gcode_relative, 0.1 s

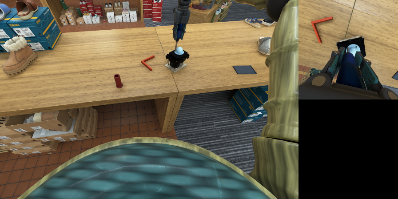R 963 -142 240, -1 -1 -100, 20 -98 1, 31. Base. Camera 124 4 656, 59 3 -81, 6 -100 0

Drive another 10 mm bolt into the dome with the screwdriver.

G91 G1 X2.3 Y-2.0 Z11.5 A0.0 B0.0 C0.0 S0.0
